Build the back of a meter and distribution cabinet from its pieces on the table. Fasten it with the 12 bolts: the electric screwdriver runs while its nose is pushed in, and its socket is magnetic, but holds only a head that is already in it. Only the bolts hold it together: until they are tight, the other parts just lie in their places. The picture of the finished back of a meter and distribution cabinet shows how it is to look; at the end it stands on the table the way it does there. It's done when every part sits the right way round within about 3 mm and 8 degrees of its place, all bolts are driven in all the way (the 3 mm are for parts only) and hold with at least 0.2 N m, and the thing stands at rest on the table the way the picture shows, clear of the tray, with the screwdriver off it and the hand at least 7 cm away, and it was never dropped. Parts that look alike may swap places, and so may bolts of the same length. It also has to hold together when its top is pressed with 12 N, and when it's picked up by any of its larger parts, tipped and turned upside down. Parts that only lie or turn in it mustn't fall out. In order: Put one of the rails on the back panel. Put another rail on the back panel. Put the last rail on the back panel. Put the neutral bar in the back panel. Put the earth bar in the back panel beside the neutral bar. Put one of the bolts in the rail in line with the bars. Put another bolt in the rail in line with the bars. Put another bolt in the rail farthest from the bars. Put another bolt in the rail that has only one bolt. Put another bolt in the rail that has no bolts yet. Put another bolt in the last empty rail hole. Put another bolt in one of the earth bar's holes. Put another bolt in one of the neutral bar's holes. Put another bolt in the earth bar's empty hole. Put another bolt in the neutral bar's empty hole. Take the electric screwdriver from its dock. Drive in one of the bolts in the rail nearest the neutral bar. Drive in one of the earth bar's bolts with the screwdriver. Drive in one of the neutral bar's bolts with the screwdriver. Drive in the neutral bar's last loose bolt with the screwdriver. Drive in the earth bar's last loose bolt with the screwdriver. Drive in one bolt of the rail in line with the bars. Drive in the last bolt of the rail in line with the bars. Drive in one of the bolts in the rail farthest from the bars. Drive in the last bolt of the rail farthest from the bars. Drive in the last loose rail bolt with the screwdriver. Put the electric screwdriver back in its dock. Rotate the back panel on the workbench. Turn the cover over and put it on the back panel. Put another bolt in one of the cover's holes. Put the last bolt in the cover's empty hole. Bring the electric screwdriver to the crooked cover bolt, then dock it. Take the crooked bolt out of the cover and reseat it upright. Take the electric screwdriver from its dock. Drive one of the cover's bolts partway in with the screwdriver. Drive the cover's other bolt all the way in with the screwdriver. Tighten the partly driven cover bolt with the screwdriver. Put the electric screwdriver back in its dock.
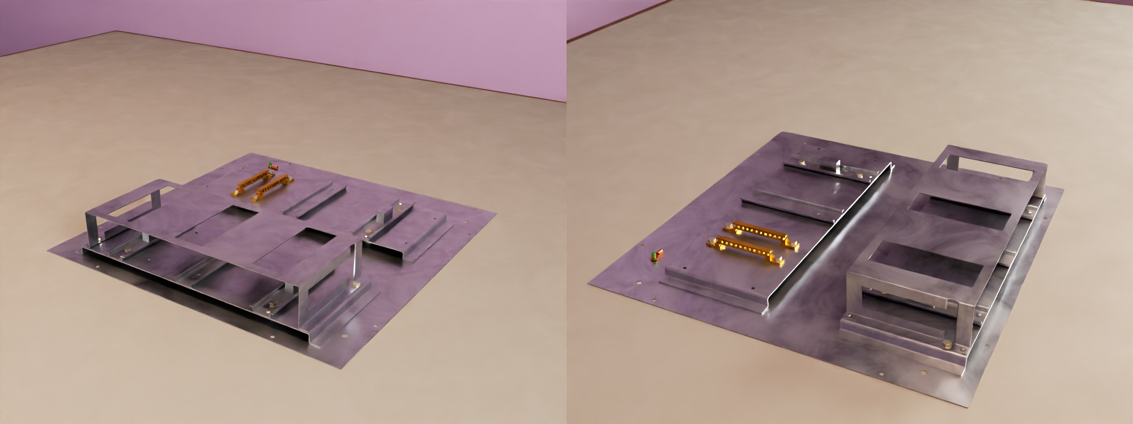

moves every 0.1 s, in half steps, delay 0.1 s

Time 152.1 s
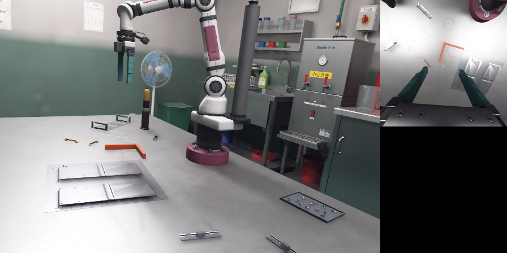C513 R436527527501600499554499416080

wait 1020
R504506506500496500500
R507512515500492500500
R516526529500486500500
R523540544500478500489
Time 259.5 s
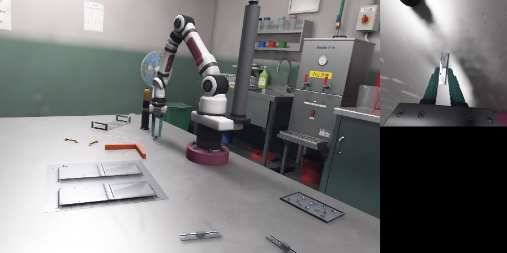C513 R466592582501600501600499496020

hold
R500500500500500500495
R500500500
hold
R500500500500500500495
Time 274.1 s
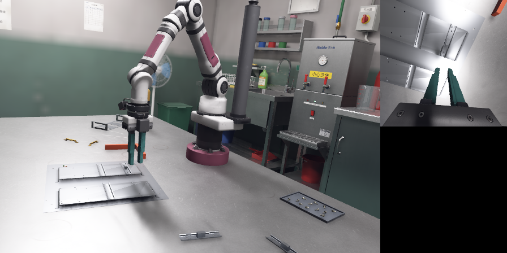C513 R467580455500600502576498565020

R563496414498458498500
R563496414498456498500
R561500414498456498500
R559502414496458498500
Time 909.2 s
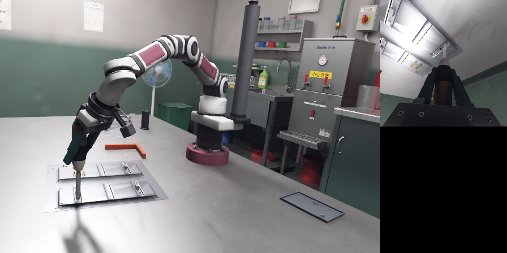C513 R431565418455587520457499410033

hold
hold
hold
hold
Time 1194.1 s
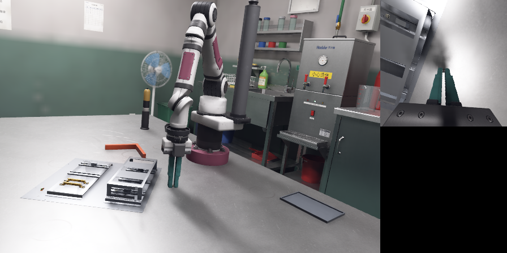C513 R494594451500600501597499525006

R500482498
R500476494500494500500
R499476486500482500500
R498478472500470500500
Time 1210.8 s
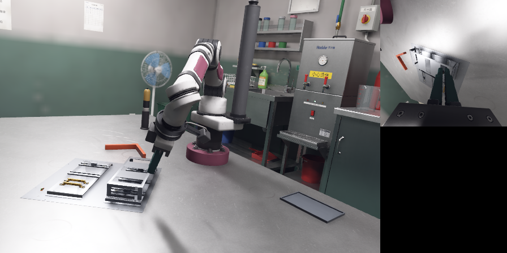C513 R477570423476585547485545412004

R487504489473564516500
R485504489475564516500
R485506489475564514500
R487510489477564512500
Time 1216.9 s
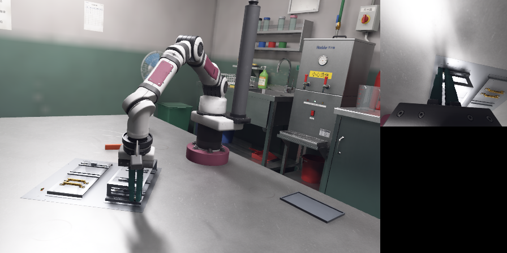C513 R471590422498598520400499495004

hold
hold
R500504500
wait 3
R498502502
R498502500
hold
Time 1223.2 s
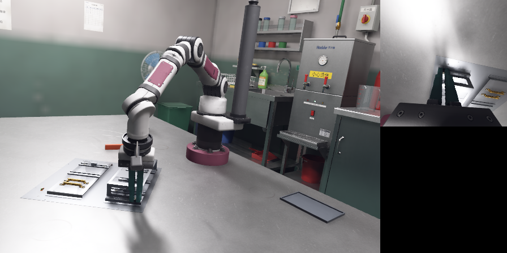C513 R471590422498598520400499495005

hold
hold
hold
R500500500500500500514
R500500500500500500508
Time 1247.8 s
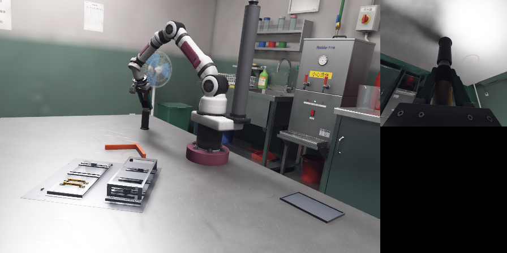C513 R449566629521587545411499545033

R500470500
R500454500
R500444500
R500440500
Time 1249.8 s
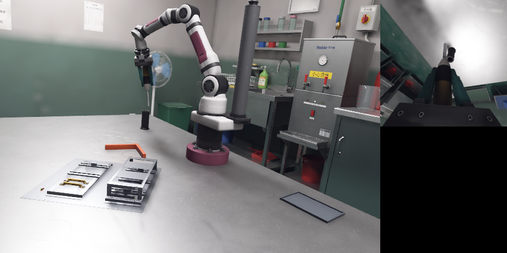C513 R448536612516594531401516500033

R501504460484470495500
R501504460484470495500
R501502458484470495500
R501502458484470495500
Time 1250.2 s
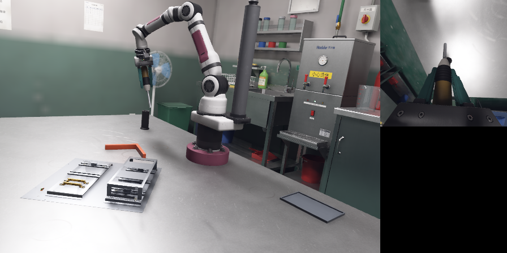C513 R448537603513596523405519475033

R501504458484470495500
R501504458484470495500
R501504456484470497500
R503502456484468497500
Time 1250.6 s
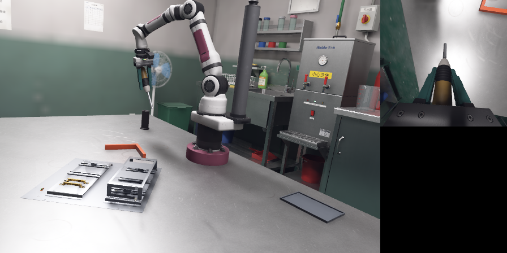C513 R448538593513598515414518452033

R501502458484468497500
R501504458484470499500
R501504456484470499500
R501504456484468499500
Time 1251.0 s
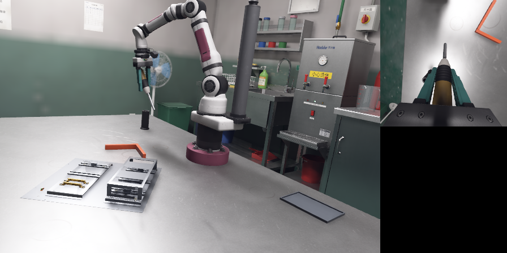C513 R448539584512599506429513431033

R501504458484468499500
R503504458486468501500
R503502456486468501500
R501502456484470501500
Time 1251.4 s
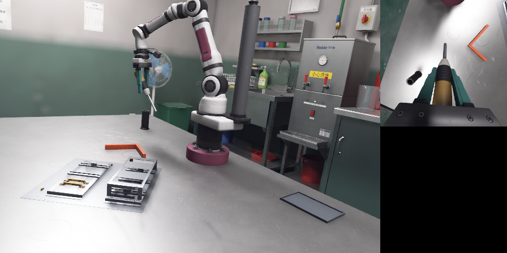C513 R448540575512599499445505417033

R501504456484470501500
R501504456486468503500
R501504456486468503500
R503504454484468503500
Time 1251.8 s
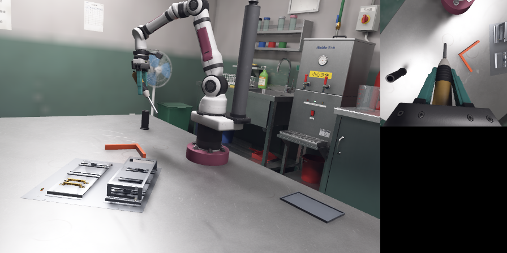C513 R448542563511599490470494405033

R503504454484468505500
R501502456486468505500
R501504456486468505500
R501504456484470505500
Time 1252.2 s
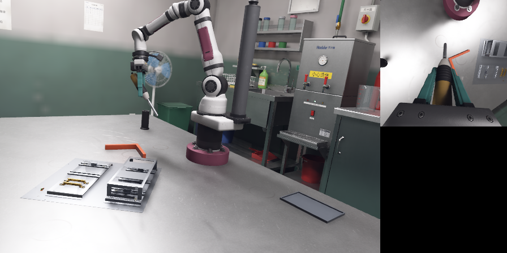C513 R449543553512598482494482402033

R501504456484470505500
R501504454485470507500
R503504454485470507500
R503504454485470509500
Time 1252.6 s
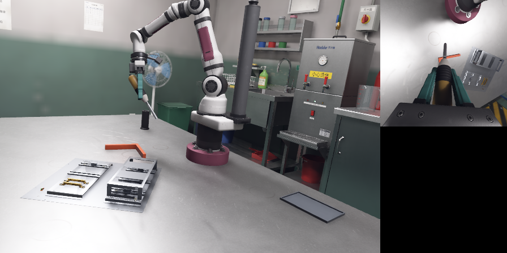C513 R449544542513596474518472406033

R501504454483470509500
R501504454483470509500
R501504454485470509500
R504504452485470511500
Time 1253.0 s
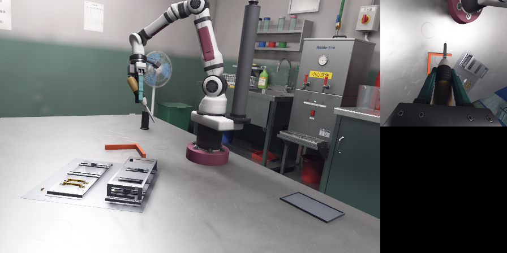C513 R450545533513593467538464415033

R504504452485470511500
R501504454485470511500
R503504454483472511500
R503504454483472513500
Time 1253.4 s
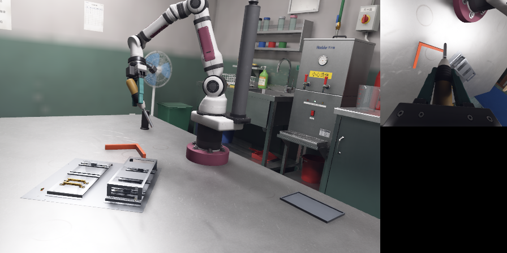C513 R451546521515590459562459433033

R501506454485472513500
R501506454485472513500
R502504452485472513500
R504504452485472515500
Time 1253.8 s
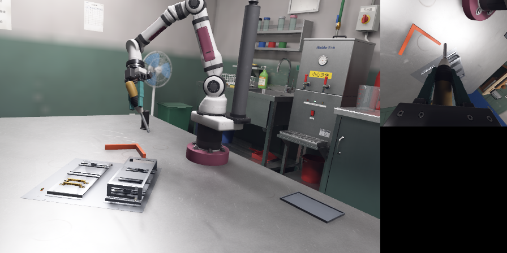C513 R452547510516586452578459453033

R504506452485474515500
R502506452485474515500
R502506450483474517500
R502506452483474517500
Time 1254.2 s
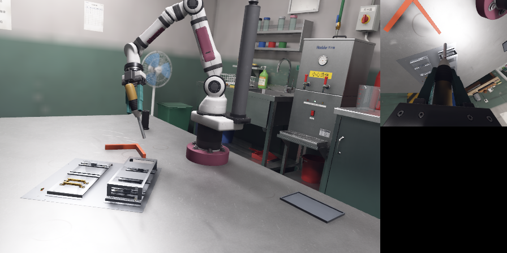C513 R453549500517583446590465475033

R504506452485474517500
R504508452485476517500
R501512456487478515500
R501516464489482513500
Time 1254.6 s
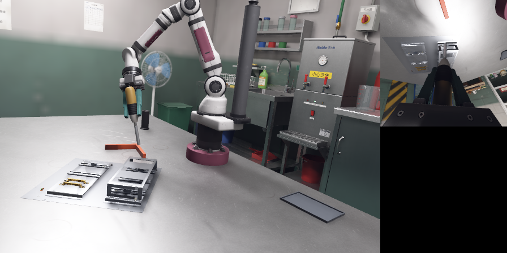C513 R454550489518578440597476497033

R500524472491488509500
R501530480496494506500
R499528488
R499522492
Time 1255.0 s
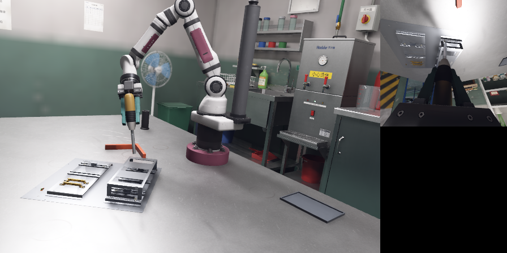C513 R454555482519576437598482508033

R500512496
R500506498
R500502500500500500500
hold
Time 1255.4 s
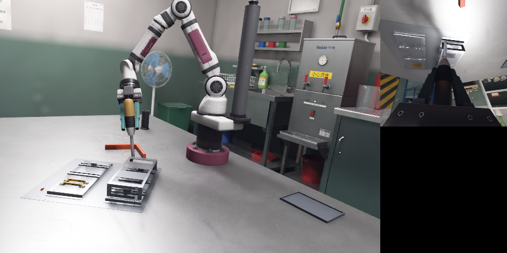C513 R454559481518576437598483508033

R500498500
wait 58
R502500498502500502500
R504500494506500506500
R509502491507500509500
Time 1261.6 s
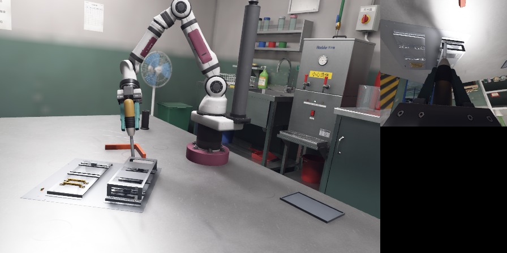C513 R454559480518576438598484509033

R511502489509500509500
R511502489511500509500
R511502489511500511500
R513502487511500511500
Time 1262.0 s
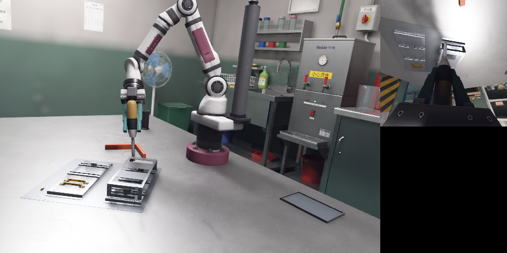C513 R457560478513582443599490507033

R511502489509500511500
R509500491507500509500
R507500492506500506500
R504500494504500504500
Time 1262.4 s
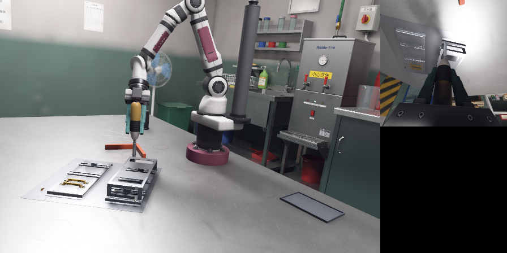C513 R459561475506586450600497507033

hold
hold
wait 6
R500500502
hold
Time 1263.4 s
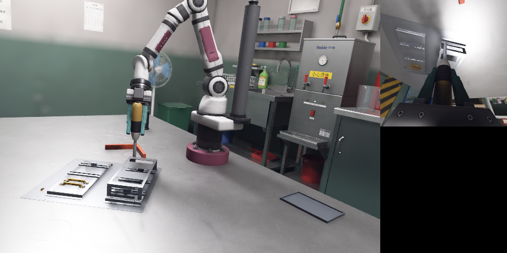C513 R460562475504587451600499507033

R500500502498502500500
R500500502
hold
hold
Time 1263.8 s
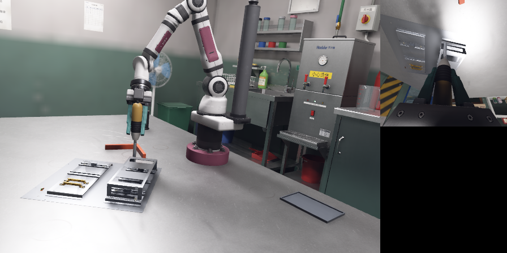C513 R460562475504587450600499506033

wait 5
R500500498502496500500
R502504496506490500500
R502502496504490500500
R500500498502496500500
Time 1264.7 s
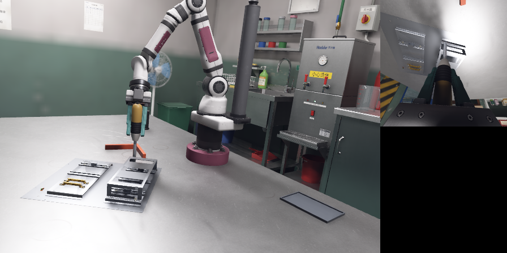C513 R460563474506588453599499511033

hold
R500498500
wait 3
R500498502498504500500
R500498502498510502500
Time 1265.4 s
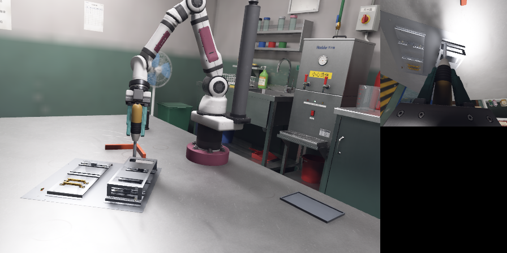C513 R460563474506588453599499511033

R500498502498510502500
hold
hold
hold
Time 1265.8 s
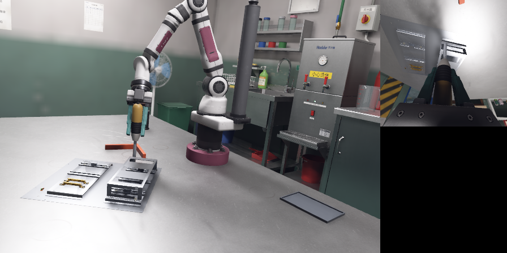C513 R460563475503587452600500506033

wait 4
R500500500500494500500
R502500498502488498500
R502498498502488498500
R500498500
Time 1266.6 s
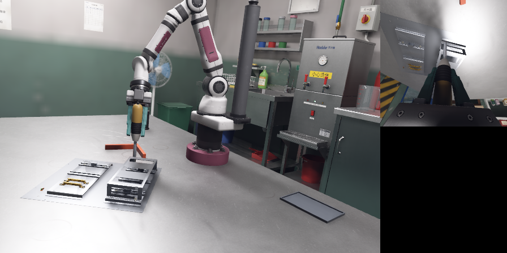C513 R460563475505588452600500509033

hold
hold
hold
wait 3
R500498500500492500500
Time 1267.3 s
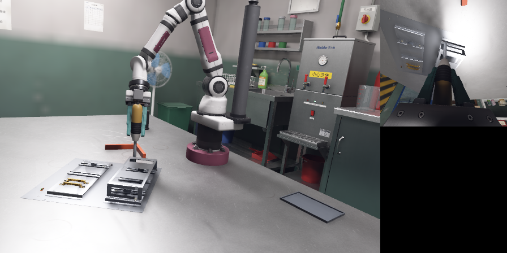C513 R460563474507588453599499513033

R502498500500484500500
R502498500500486500500
hold
hold
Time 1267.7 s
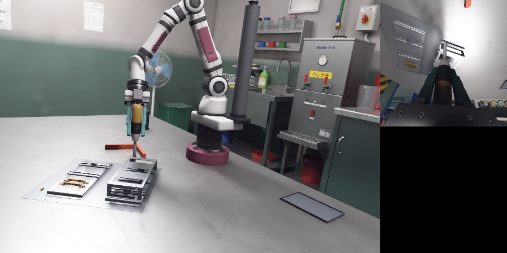C513 R461563474511588454598499521033

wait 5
R500500500
R500502500
hold
R500500500
R500500500
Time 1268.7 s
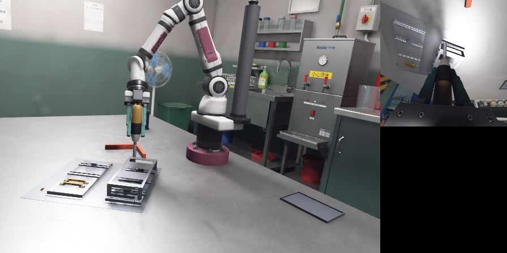C513 R461563474511588454598499521033

R500502500
hold
hold
hold
hold
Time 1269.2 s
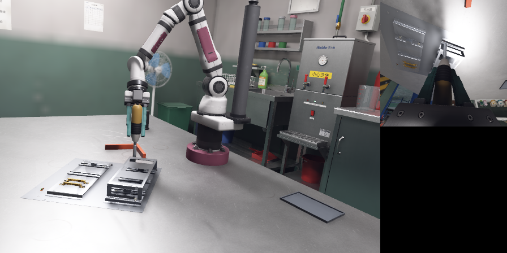C513 R461563474511588454598499521033

R500502502
hold
hold
hold
R498502502
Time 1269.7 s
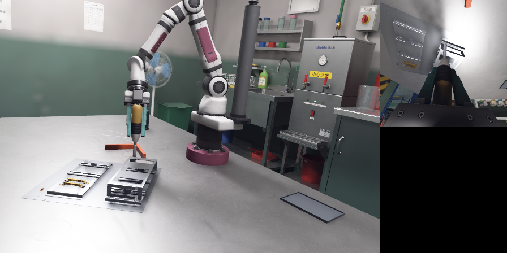C513 R461563475511588453598499521033

hold
hold
hold
hold
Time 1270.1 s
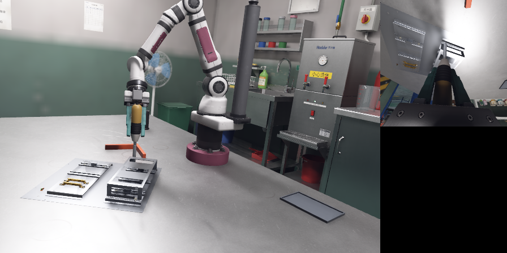C513 R460563475511588453598499521033

hold
R498502502
hold
hold
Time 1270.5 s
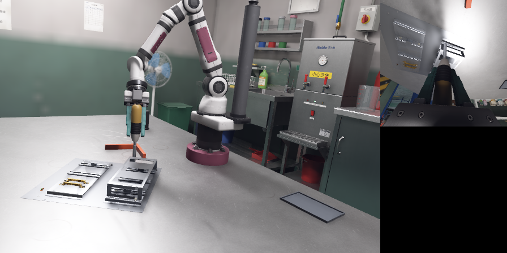C513 R460563475512588453598498521033

R500502502
hold
hold
R498502502
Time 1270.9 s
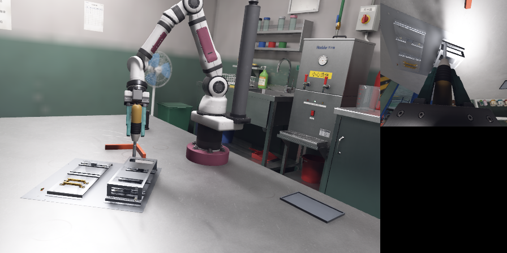C513 R460563475511588453598499521033

hold
hold
R500502502
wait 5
R500500502
hold
R500498500
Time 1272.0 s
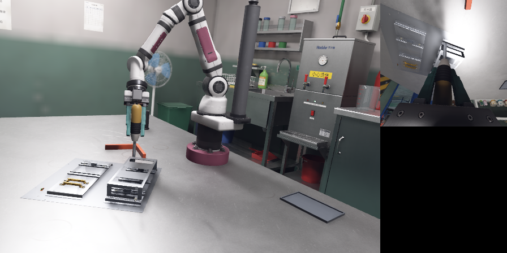C513 R460563475511588453598499521033

R500496500
R500494500
R500490500
R500490500
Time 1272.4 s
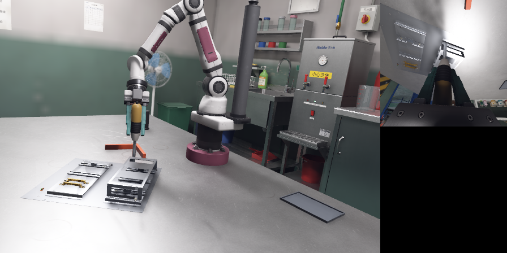C513 R460562475511588454598499521033

hold
hold
hold
hold
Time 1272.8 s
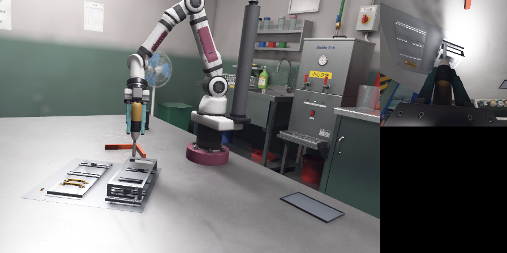C513 R460562475511588454598499521033

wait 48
R500498500500502500500
R500498500500504500500
R500498500500508500500
R498500498498512500500
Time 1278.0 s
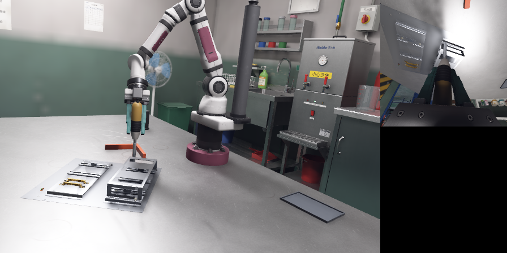C513 R460562475510588453598499519033

R500500498498514500500
R500498500500514500500
R500498500500510500500
R500500500500506500500
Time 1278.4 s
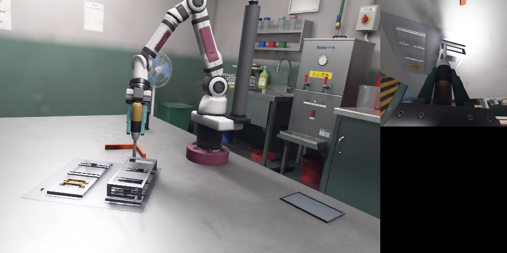C513 R460562475505588452600499509033

hold
hold
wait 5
R500498500500502500500
R500498500498504500500
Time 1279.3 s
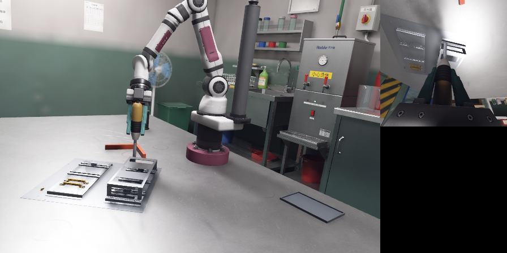C513 R460562475504588452600499507033

R500500500498504500500
R500502500500504500500
hold
hold
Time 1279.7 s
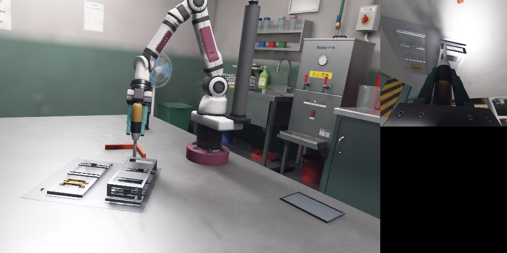C513 R460562475503587451600499504033

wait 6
R500500502
R500502502498500500500
hold
hold
hold
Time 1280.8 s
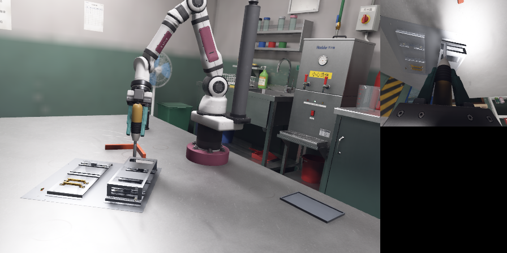C513 R460563475503587450600499504033

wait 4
R500500500500498500500
R502500500502492500500
R502498500502490500500
hold
